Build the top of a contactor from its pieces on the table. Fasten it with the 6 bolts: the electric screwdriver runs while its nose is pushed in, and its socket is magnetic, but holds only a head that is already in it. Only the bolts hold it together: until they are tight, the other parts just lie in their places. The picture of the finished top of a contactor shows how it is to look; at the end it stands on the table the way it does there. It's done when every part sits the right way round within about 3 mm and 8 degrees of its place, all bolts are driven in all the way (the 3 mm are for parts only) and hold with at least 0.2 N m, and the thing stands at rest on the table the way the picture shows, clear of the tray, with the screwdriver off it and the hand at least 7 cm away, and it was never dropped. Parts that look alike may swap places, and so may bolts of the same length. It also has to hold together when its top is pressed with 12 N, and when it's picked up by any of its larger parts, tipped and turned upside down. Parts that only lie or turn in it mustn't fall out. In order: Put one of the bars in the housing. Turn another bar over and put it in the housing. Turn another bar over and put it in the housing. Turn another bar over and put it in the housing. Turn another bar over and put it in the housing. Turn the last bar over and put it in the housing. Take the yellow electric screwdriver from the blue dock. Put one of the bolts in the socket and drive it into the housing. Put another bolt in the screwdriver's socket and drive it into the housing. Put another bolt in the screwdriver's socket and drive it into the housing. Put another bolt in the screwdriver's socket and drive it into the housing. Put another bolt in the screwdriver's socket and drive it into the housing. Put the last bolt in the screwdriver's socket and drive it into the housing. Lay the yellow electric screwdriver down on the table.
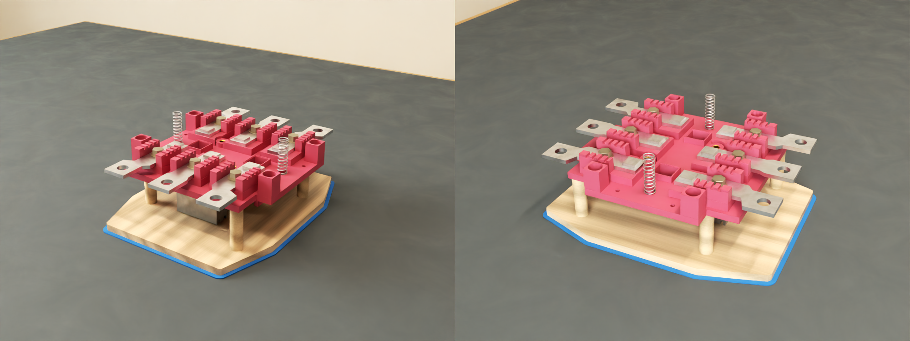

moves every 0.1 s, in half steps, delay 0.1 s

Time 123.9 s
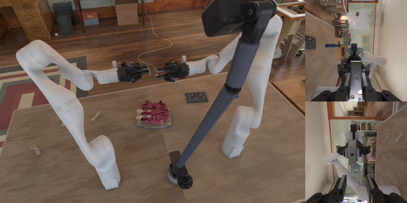C546 R510669463403501475501600499037e629603466 L494666470597500526500400500019e397604406

hold
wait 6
R498498500
R490498498
R478498496500498500500
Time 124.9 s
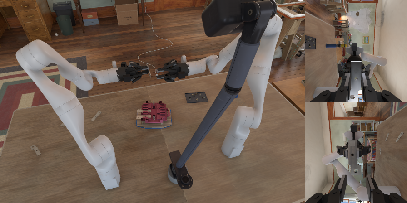C546 R510669463403501475501600499037e629603466 L493666470597500526500400499019e397603406

R471498492
R467498491500498500500
R471498492
R479500494
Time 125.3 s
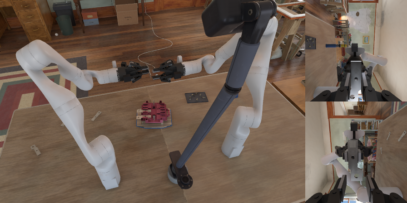C546 R505668462403501474501600500037e626604468 L493666470597500526500400499019e397603406

R486502497
R491502496
R494500499
hold
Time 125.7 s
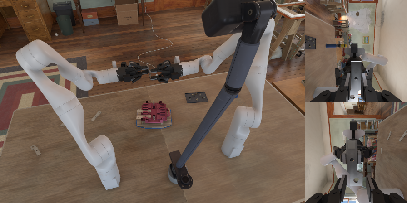C546 R501668461404501474501600500037e623604469 L493666470597500526500400499019e397603406

hold
R500500500500500500481
hold
hold
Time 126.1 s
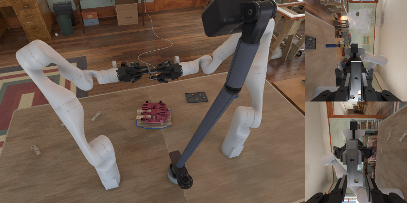C546 R501668461404501474501600500025e623604469 L493666470597500526500400499019e397603406

hold
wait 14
L500502500500500500515
hold
hold
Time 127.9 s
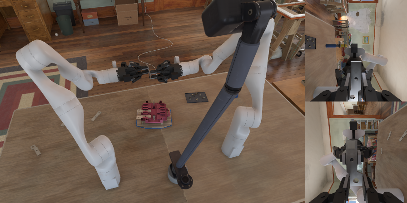C546 R501669461404501474501600500023e623604469 L493666470597500526500400500019e397603406

hold
R502500500 L498498500
R514502503 L486498497
R527506508505500497500 L469502494502500502500
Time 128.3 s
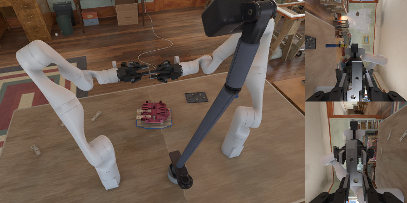C546 R501668461404501474501600500023e623604469 L493666470597500526500400500034e397604406

R534518511518502490500 L445514489502500509500
R532532511533502480500 L431526486502502519500
R528546512545500470500 L423546488505504536500
R524556511552498464500 L420562490507506546500
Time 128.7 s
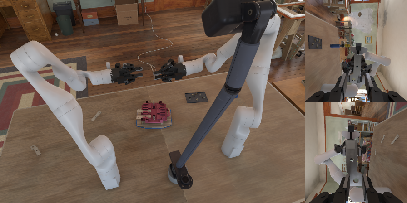C546 R507672463404511476508599512023e625599462 L483669468596506526507400499034e396602401

R520562510557494461500 L420570492508506553500
R520564510558490459500 L418570493507508555500
R522562513556488456500 L420568494507510557500
R520558510552484456500 L418568493505512554500
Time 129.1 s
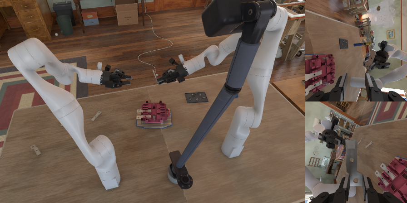C546 R512685465412543483531582549023e619588446 L467682465590537523540409492034e402595394

R520554510548482457500 L420566494503514554500
R518550510543482460500 L420566494501516553500
R517546508539480461500e450484455 L422564494502516551500
R517544506534480462500e440486455 L418566493502516551500
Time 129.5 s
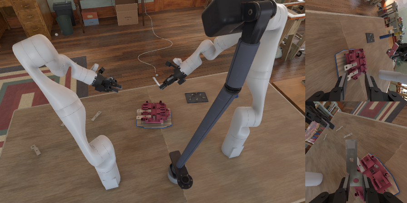C546 R516696468430571492542549577023e610582435 L450696464572567517569430485034e409591393

R515540505530480463500e437490458 L417564495500518551500
R516538503528480465500e438494463 L419562496497520553500
R513534505525478466500e437498469 L420562492496520550500
R515536505521478466500e436502473 L420560490496520548500
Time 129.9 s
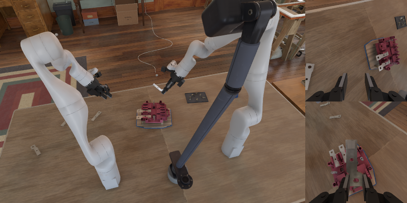C546 R519705469451587501537519591023e598581427 L433710462546588509587457475034e414590396

R518538504520478463500e429506477 L418560489494520548500
R518542504520476461500e423510476 L422562492492522549500
R520546502519474459500 L430562494493518545500
R519550506517472457500e409524483 L448564495493514535500
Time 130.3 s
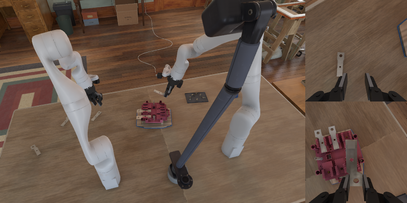C546 R522711470470595508525500597023e585582422 L418721460520598502592482465034e420591403

R520552504515474458500 L470560498496510522500
R515554505511480468500 L490548500498506512500
R512552502506490481500 L498530500
R508546500502496490500 L502514500
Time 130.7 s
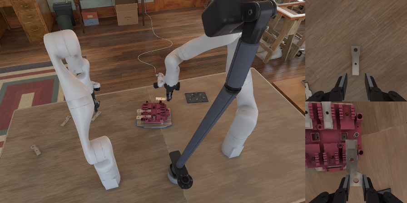C546 R526722472496599516502484599023e568587421 L408735459500600497590499457034e423595412

R505530497
R502514498
hold
hold
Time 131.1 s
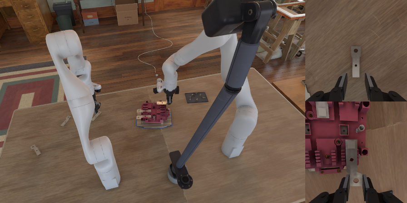C546 R527728472500598517500483598023e562590422 L409737459499600496590500457034e423596413

hold
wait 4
R500502500
R500508500
R500512498
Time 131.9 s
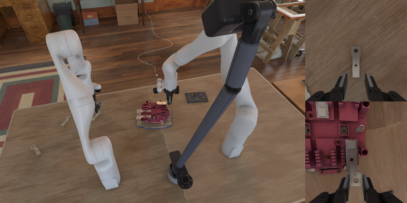C546 R527729472500599517500483599023e562590422 L409737459499600497590500457034e423596413

R500512498
R498510500502500500500
R498508500
R500504498
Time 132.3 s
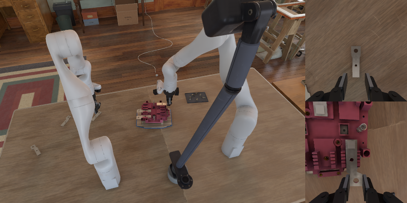C546 R526731472500598517500483598023e561591423 L409737459499600497590500457034e423596413

hold
R501500496
R500500498496500499500
R500504500488498500500
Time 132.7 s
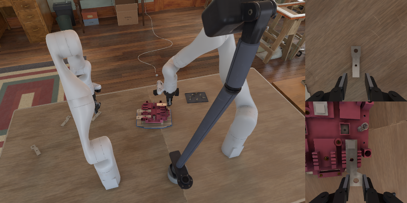C546 R527732472500598518500482598023e560591423 L409737459499600497590500457034e423596413

R500508500482498500500
R500510500480500500500
R500510500482500500500
R498510502487500501500
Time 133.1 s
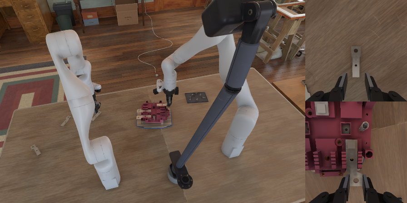C546 R527733472501600507500493600023e562593430 L409737459499600497590500457034e423596413

R498508502494500501500
R500506502
hold
hold
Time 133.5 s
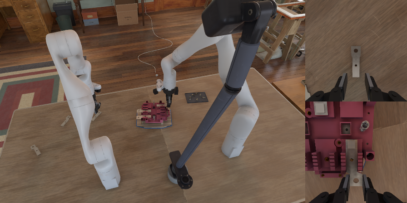C546 R526735472501600501499499600023e562595435 L409737459499600497590500457034e423596413

hold
R500500500
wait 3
R500500500498500500514
R500500500498500500511
R500500500500500500500
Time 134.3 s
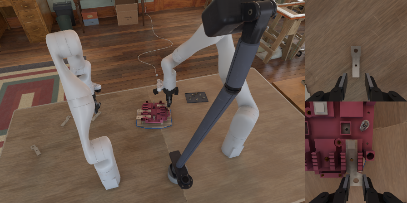C546 R526735472501600500499500600023e562595435 L409737459499600497590500457034e423596413

R500500500
hold
hold
hold
hold
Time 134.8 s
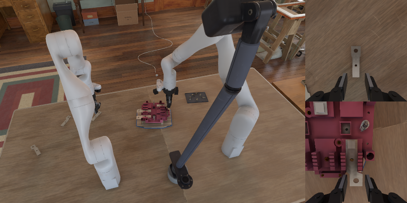C546 R526735472501600500499500600034e562595436 L409737459499600497590500457034e423596413

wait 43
L500504500
L500516500
L500530498
L500544498
L500548498
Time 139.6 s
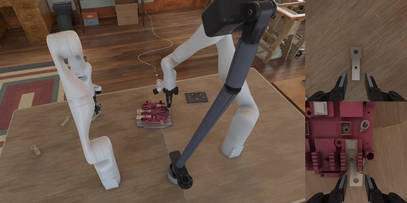C546 R526735472501600500499500600034e562595436 L409741459499600497590500457034e423598415

L500542498
L498528500
L498516500
L500512500
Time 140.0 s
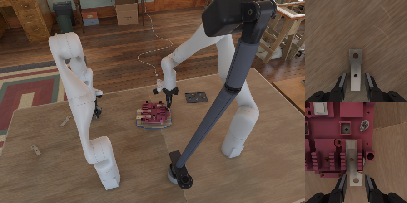C546 R526735472501600500499500600034e562595435 L409749459499600496590500457034e421602420

L500506502
hold
hold
L500502500500500500480
hold
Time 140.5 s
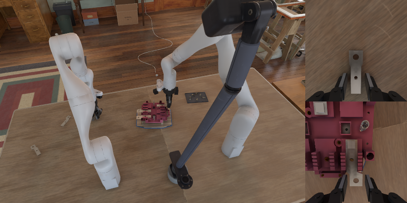C546 R526735472501600500499500600034e562595436 L409750459499600497590500457034e420603421

hold
L500502500
hold
hold
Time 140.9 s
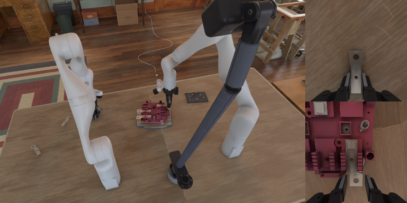C546 R526735472501600500499500600034e562595436 L408749459498600497590500457019e421603421

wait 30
R500490500 L502490498
R498476500500500500503 L502474498
R496456501499500506500 L510446502503492495500
R496444499498498512500 L522426501502482488500
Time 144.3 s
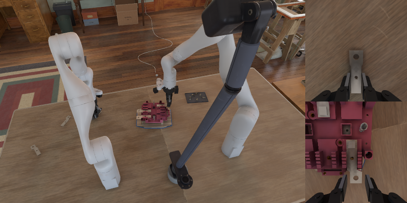C546 R526731472500600500499500600038e563594435 L409746459499600497590500457019e421601420

R496438501496498520500 L545420501503464476500
R492444498493496525500 L567424500503448464500
R492452498492496529500 L578428500501440457500
R490456498491494533500 L581426504498440453500
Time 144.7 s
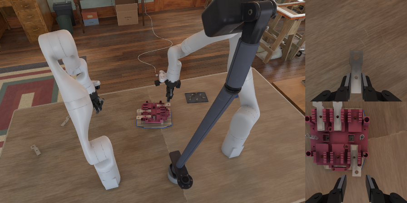C546 R525720472486599497497503600037e575588433 L419730459517599502597483484019e420594408

R490458498491494535500 L580424506492440451500
R492460500491494535500 L578424506486440450500
R492464498493496533500 L579422504482444449500
R492464500493496533500 L579422504480446447500
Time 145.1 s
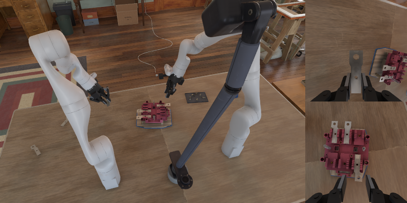C546 R523712471466594491492506599037e589584434 L434716460542590508588457522019e418590399

R490464498493496533500 L578422506476448446500
R490464500493496535500 L578422506471452445500
R488462498493496535500 L578424506467456444500
R492462500493496535500e538508524 L578426506465458444500
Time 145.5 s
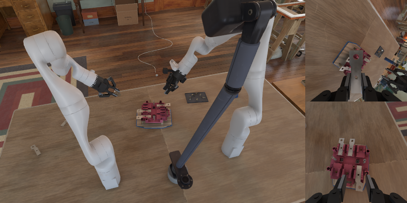C546 R521703471443581486487508599037e600584437 L452698462571569516547437562019e416589395

R490460498492496537500 L577426504461462443500
R490462498492496537500 L577424502459466442500
R488458498494496540500 L579424504457470442500
R488454498493496542500 L578424506455476442500
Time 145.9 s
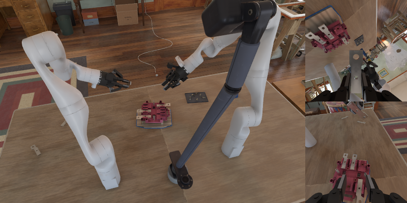C546 R519695470426564481482508598037e608585441 L468682462588543521504449586019e415589395

R488450500493496545500 L576424506453480441500
R488448500492496549500 L575426503453484441500
R486446497493496552500 L573436503458490446500
R484442497493498554500 L571450504466494456500
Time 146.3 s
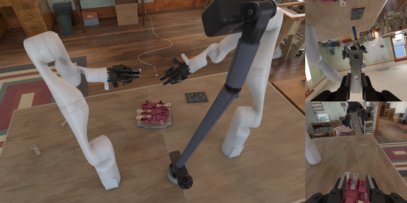C546 R516686470412541477478506597037e617590451 L481669463596517524480479596019e414591399

R482444496493498552500 L560468506479498473500
R482450496494498548500 L545484507
R477464493495500534500 L525498505
R475484493 L512502502498500498500
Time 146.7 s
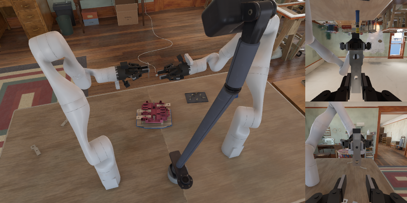C546 R512673469403504475475501597037e625602466 L494661465597501525475499597019e415593403

R479496492 L502500500
R492500498500500502500 L500500500500500500500
hold
hold
